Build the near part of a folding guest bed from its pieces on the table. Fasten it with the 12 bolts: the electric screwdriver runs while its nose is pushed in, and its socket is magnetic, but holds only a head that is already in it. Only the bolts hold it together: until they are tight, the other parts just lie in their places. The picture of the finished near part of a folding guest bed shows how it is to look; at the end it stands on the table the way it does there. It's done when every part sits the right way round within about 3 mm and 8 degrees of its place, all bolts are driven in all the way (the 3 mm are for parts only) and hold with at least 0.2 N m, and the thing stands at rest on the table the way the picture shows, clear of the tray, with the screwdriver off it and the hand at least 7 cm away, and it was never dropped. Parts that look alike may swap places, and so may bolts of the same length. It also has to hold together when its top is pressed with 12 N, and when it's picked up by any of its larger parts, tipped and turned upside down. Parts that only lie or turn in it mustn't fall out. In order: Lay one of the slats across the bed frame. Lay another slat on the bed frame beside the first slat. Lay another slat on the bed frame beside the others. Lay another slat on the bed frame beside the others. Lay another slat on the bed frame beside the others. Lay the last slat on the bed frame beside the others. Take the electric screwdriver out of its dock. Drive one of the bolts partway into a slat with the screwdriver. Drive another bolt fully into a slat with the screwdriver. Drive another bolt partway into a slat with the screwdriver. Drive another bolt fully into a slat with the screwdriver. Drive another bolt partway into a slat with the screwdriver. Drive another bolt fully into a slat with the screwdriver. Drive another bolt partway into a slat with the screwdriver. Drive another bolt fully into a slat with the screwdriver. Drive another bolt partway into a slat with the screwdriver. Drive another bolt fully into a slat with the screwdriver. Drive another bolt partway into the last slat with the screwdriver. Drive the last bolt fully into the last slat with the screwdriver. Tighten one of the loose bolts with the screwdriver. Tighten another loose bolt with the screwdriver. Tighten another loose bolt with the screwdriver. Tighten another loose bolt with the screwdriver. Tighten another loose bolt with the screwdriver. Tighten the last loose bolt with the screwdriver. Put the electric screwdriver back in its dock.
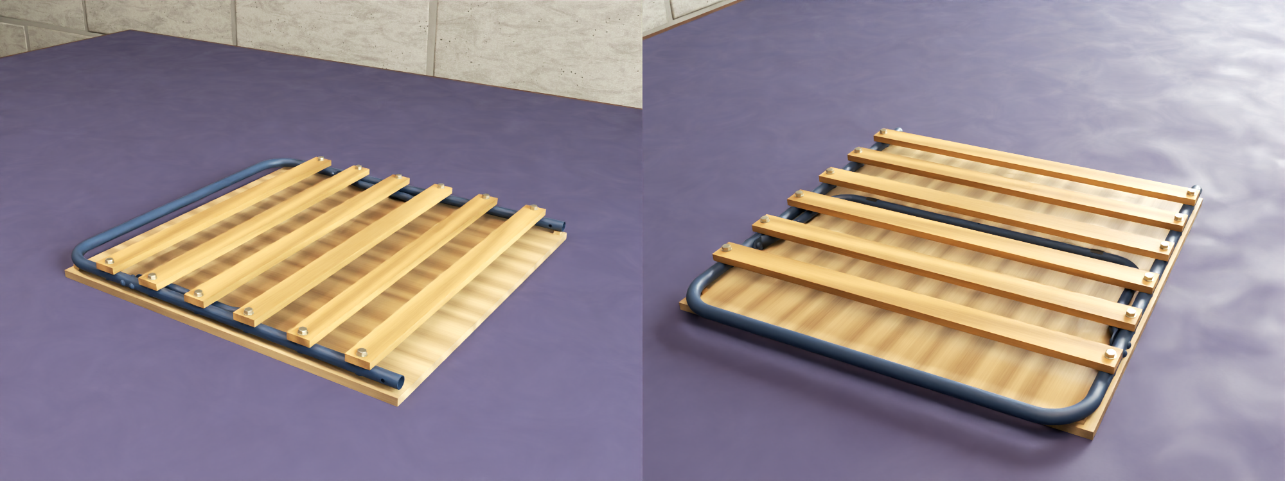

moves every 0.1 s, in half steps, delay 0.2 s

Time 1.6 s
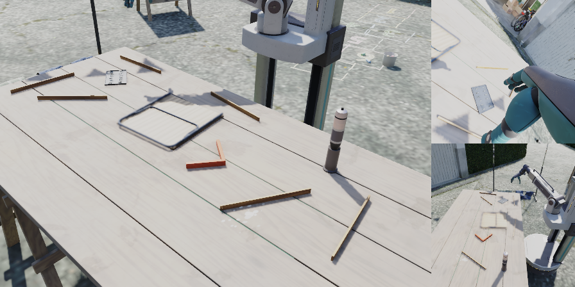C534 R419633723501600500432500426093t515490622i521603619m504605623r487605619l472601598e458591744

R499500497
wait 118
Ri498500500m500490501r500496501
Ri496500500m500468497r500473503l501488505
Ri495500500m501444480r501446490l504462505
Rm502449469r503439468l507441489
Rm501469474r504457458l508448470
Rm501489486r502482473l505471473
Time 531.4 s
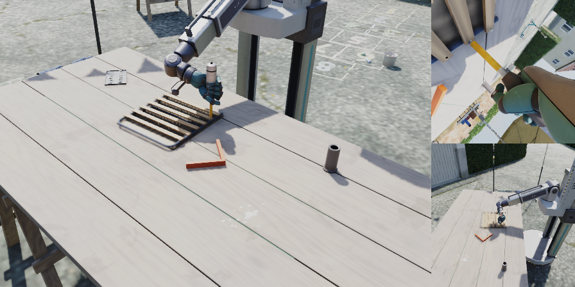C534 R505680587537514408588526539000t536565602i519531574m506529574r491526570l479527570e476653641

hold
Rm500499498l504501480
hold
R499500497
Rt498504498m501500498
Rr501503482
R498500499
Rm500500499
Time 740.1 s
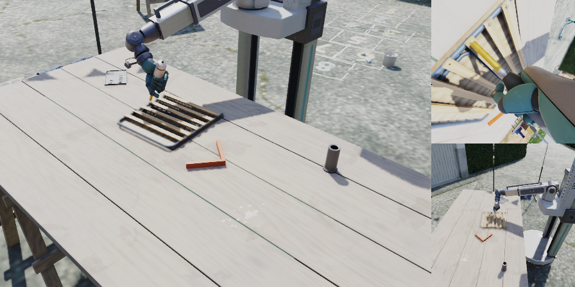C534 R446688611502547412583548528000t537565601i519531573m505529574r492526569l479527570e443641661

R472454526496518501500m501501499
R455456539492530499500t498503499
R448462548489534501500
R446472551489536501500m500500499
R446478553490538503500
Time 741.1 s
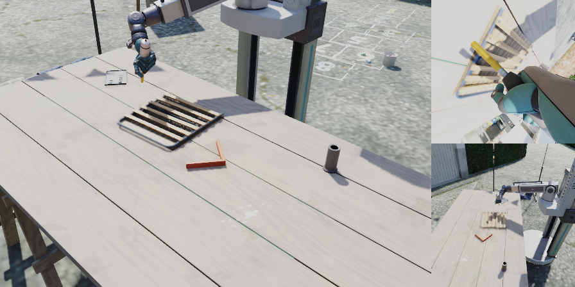C534 R426673630462534414585550483000t536565602i519531574m506529574r492526569l479527570e444633687

R451492563490538503500
R452496566491538501500
R452498566489538501500
R453502564489538501500
R450504565491538501500t497504498
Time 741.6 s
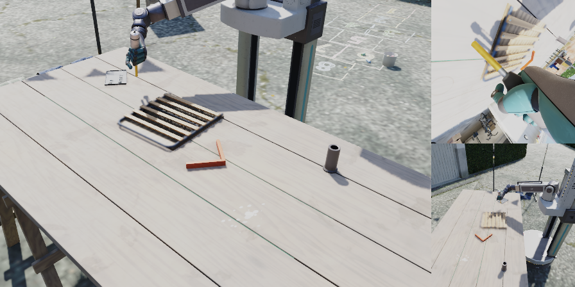C534 R412670646435526428573548451000t537565602i519531573m505528574r492526569l479527569e447634702

R447506566491538501500l503502478
R447508566491536501500
R449512569491538501500
R453514568491538501500t498505497m501501499
R457518570489538501500
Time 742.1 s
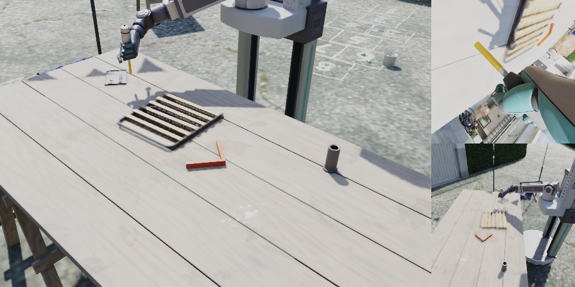C534 R398671664415519451552542426000t536565602i519531573m505528574r492526569l479527569e449639714

R461520571489538501500
R467524571491538501500l504502479
R473528573491538501500
R478530569492536499500
R484530560492530499500l503502479
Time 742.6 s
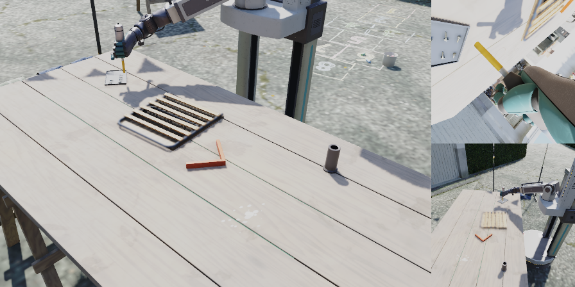C534 R386676684403514480523534409000t536565602i519531573m506529574r492526569l479527569e451646722

R489526545494524500500m500500499
R494520530498516499500
R496512518499512497500
R498508512499508497500
R498506506
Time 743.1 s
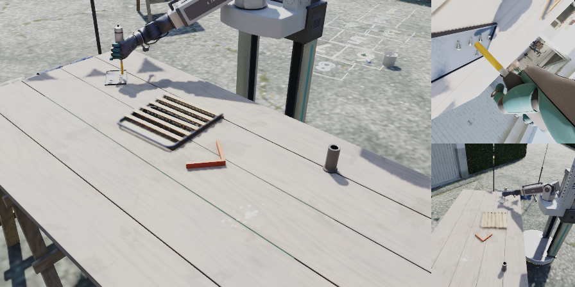C534 R382682700401512503501528404000t536565602i519531573m506529574r492526569l479527569e453653726

R499502502501502498500
Rl503502480
hold
R499500497499500497500
Rt498505497
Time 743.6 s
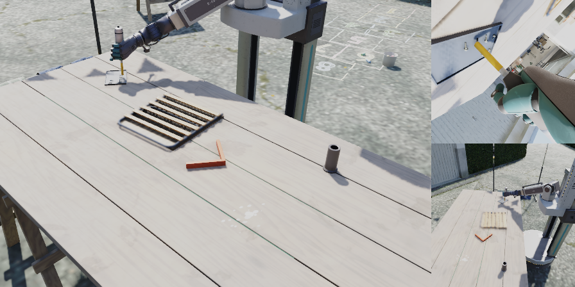C534 R382684702401512507497527404000t536565602i519531573m506529574r492526569l479527569e453654727

hold
Rm499499499
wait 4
Rm501500500
hold
Rl503502481
Rm500501499
hold
hold
R496498499
R489500502502498501500
R482500504502496501500
R479500505502496501500l502502481
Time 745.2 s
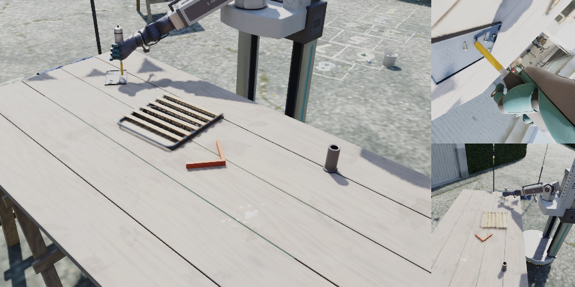C534 R381683702401512507497527404000t536565602i519531573m506529574r492526569l479527569e453654727

R482502502503496499500
R489506501m500500499
R496508501l503502481
R500508500r501503483
R500506500
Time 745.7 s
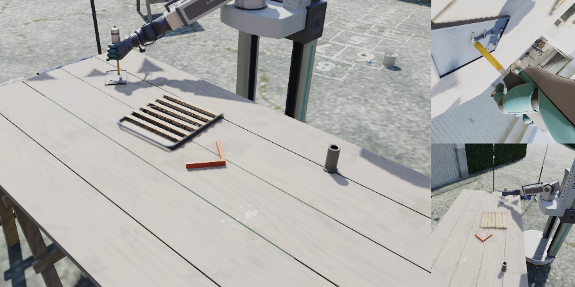C534 R377684703401511504500528404000t536565602i519531573m506529574r492526569l479527569e449656728

hold
Rr500503483
hold
hold
Rm500499499l503502480
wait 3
Rm500500499
R499500497
R498500493500488500500r499503483
R497500490500476500500
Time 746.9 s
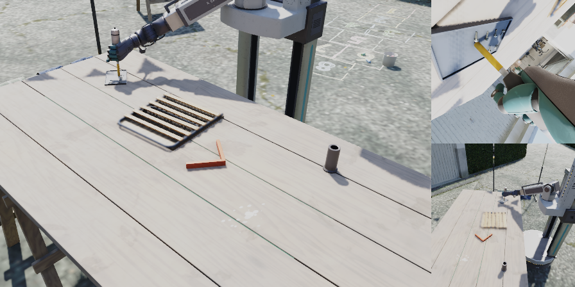C534 R377686703401511504499528404000t536565602i519531573m506528574r492526569l479527569e448657729

R495500490501466498500t498506497
R493500489499462497500i502499492l504501481
R493500489499460497500l503501481
R495500490501460498500m500501499r500503483l503501480
R496500488501460496500
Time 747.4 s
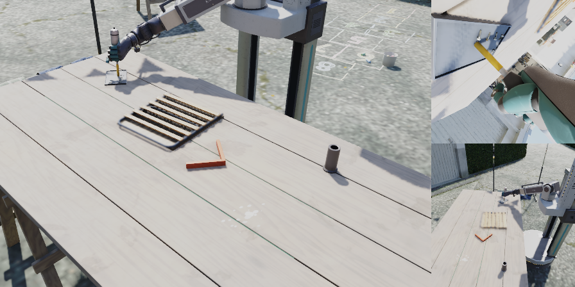C534 R376686700403510479523528407000t537566602i519531574m505528574r491526569l479527569e442658734

R495500490501460496500t497505497i501500492
R497498490501460498500
R497498490501458498500
R499498491501458498500i500500491
R499500491501458498500m500500499
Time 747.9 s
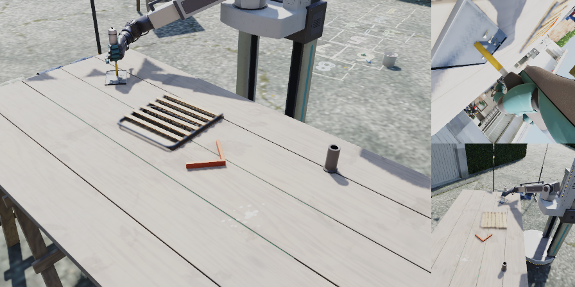C534 R376686697416510447553528420000t537566602i520531574m505529574r492526569l479527569e428659742

R499498491501460498500
R500498494501462498500
R501498496501462498500l504500481
R501498496501464498500
R501498496501466498500
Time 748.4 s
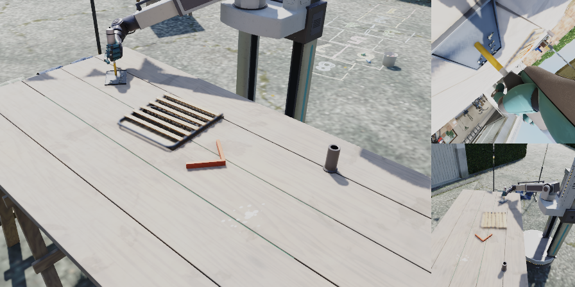C534 R378686694439510421578528444000t536566602i519531573m505529574r492526569l479527569e412660746

R502498494501470498500m500499499
R501498496503474499500
R501498496503478499500t498504498
R501498498503486499500
hold
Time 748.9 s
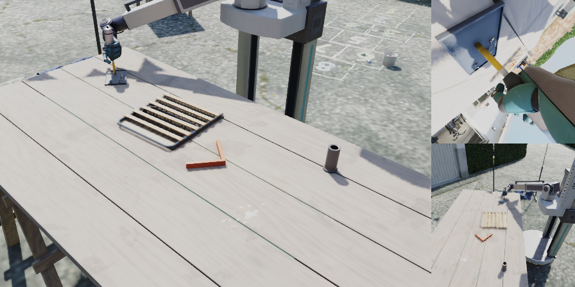C534 R379686693462510408590528466000t536566602i519531573m505528574r492526569l479527569e398661746

hold
hold
Rm500500499
R501498498502500501500
hold
hold
hold
Rm500501499l503500481
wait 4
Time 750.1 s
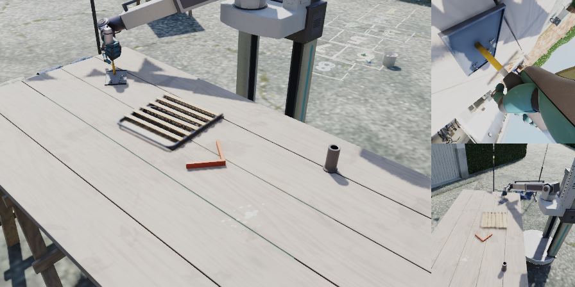C534 R380686693466510406591528470000t536565602i519531573m505529574r492526569l479527569e395661746

hold
R498492499
R498480499503504499500
R497470501503514499500m500500499
R495464502502524501500
R494464504502532501500t497503498
R492466506502538501500m501499499
R493470508502540501500r501503483
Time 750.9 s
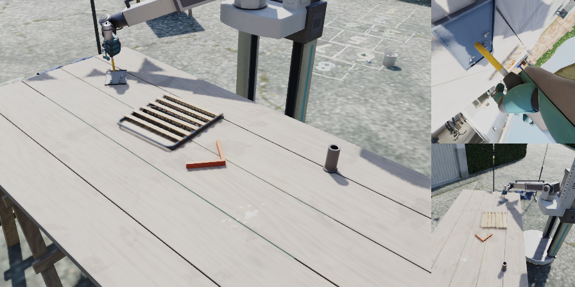C534 R378681694458511410588528462000t536565602i519531574m505529574r492526569l479527569e399656747

R493474508500540500500
R493480508500540500500
R493488508503540499500r500503483
R495494509503540499500m499500499l504501481
R497496509500540500500t498504498
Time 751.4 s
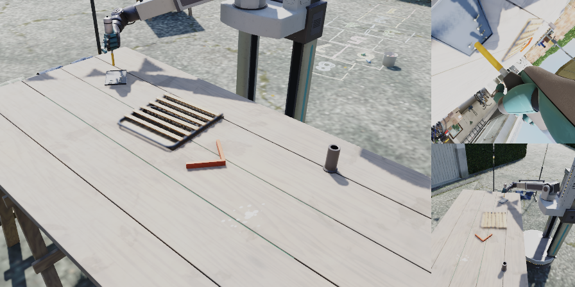C534 R375674696430510429570528435000t536565602i519531573m506528574r492526569l479527569e415649747

R498500512500540500500
R498506512503540499500
R499510510503542499500
R501514511503540499500
R502522511502540501500
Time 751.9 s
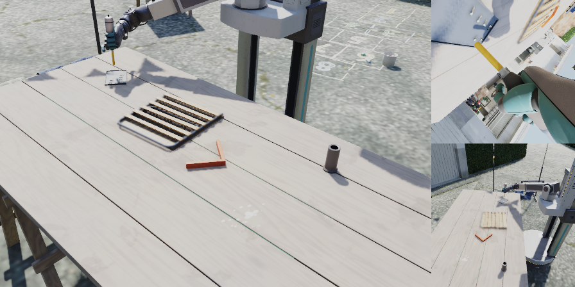C534 R373673700410511458543528414000t536565602i519531573m505529574r492526569l480527569e430648743

R502528511502540501500
R503532510501538498500r499503483
R503530510501532498500m500501500
R504526508501526498500
R502518505503518499500i501499492
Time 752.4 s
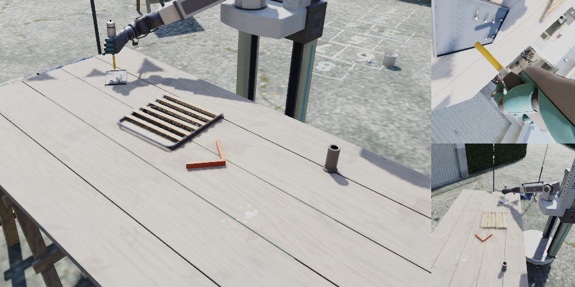C534 R372679705401510492511529405000t536565602i519531573m505529574r492526569l480527569e442652735

R502514501501512498500l503500482
R500508500501508498500
R500504500m501500499r500503483
R501502498501502498500
hold
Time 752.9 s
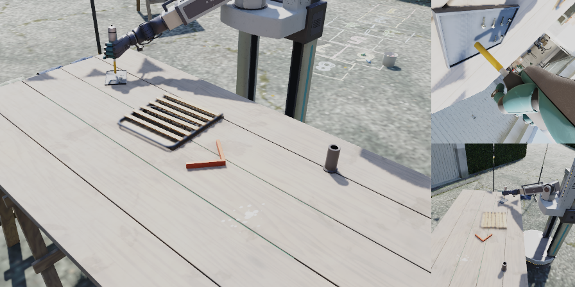C534 R373684707401510507496529404000t536565602i519531574m505529574r491526569l479527569e445656730

R501500498499500496500i501500492
Rt499503498
hold
Rm500499499
hold
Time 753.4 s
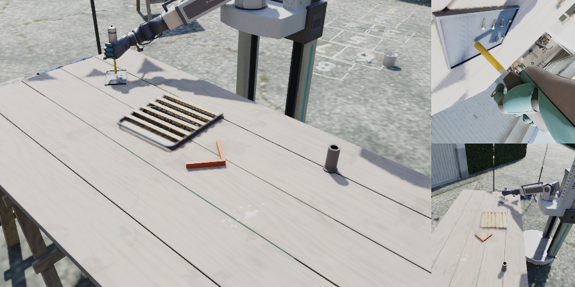C534 R373684707401511508496529404000t536565602i519531574m506529574r492526569l479527569e446656730

Rm499499499
Rm499500499
hold
Ri501500491
Rt498504499
hold
hold
hold
hold
Rm501500499
Rt497504497
hold
hold
Rm500501499
Rt498504498
hold
hold
hold
Ri500501491
Rm499500499
hold
hold
hold
Ri501500491m500499499
hold
Rl504501481
Rt498503498
Rm501500500
hold
Rt498503499
Rm500500499
hold
hold
Ri501500491
hold
Rl503501482
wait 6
Rm500501499
hold
hold
Rl503500482
Rt498504498
Rm499500499
hold
hold
hold
Rm500499499
hold
Rm501499499
hold
hold
Rm500500499
hold
hold
hold
hold
Rm500501499
hold
hold
hold
R504490495
R510478491501498498500t498504497m500500499
R521476482503496497500
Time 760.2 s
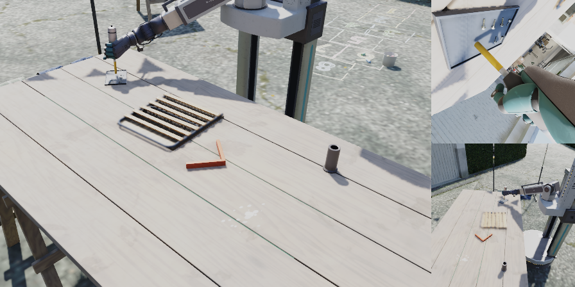C534 R373684707401511508496529404000t536565602i519532574m506529574r492526569l479527569e446656730

R530488474504496495500
R529502476504496495500
R520512484504496495500
R511516491
R505514493t498503499m500499499l504501481
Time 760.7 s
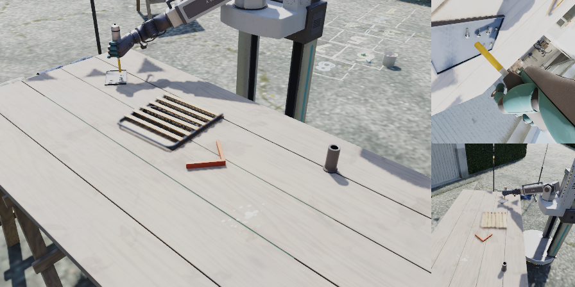C534 R379681702401513505499531405000t536566601i519532574m506529574r492526569l479527569e450652727

R502508494i501499490
hold
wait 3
Rm500500499
hold
hold
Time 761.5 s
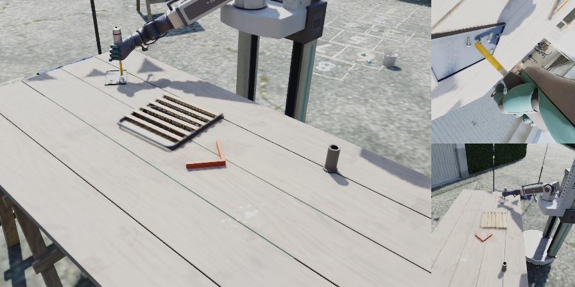C534 R380684701401513505500532405000t536565602i519531574m506529574r492526569l479527569e451653726

hold
hold
hold
Rm500501499l503500482
hold
hold
hold
Ri501500491
hold
hold
Rm500500499
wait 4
R496498501m500499499
R490498505
R487500508i501500490
R487502506501498498500
R490504503
R496504501
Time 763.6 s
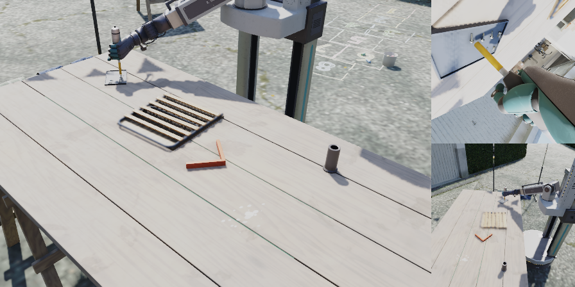C534 R378684703401513504500532405000t536565602i519531574m506528574r492526569l479527569e450653727

R500506500
R500508500
R500506500
hold
Rm500500499
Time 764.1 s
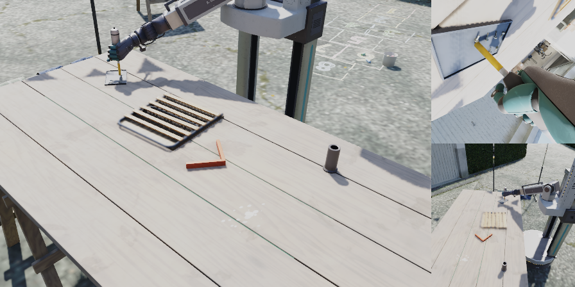C534 R377685703401514504501532405000t536565602i519531574m506528574r492526569l479527569e448655728

R499502497
hold
hold
Rm500501499l504501482
Rl503501482
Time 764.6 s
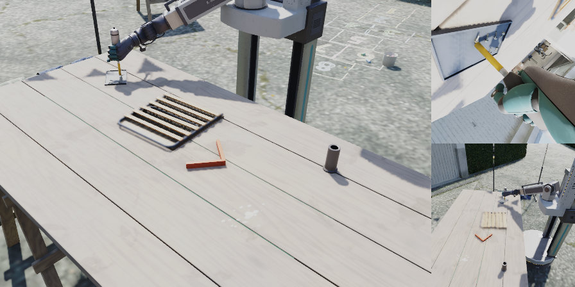C534 R377686703401514504501532405000t536565602i519531574m506528574r492526569l479527569e448655728

Rl504501482
Rt497503499
R499502497500496500500
R496502494500484500500
R494500492500472500500
R493500489500464500500l503500482
R493500489500462500500t498503498
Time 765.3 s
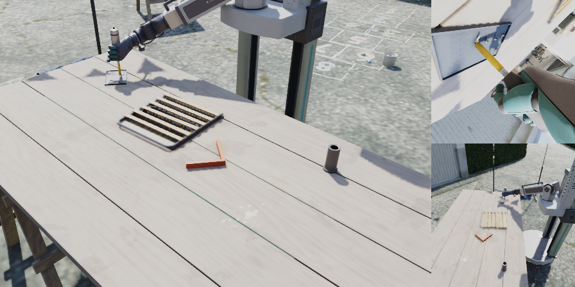C534 R377686702401515497508532406000t536565602i519531574m506529574r492526569l479527569e447655729

R493500489500460500500
R495500490498460499500i501501490m500499499
R495498490499460497500
R495498490501460498500
R497498490501458498500
